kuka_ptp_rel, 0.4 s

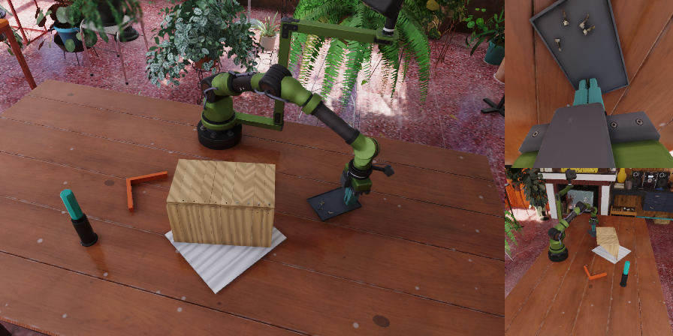R joints -54 57 26 66 -44 72 124, 211 505 19, -1 0 -100, -90 -44 1, 6. Camera 1028 377 887, -70 -17 -70, -25 97 2

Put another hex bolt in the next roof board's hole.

PTP_REL {A1 0.65, A2 -0.23, A3 -0.06, A4 1.96, A5 0.44, A6 -2.12, A7 0.82}
GRIP(21.0)
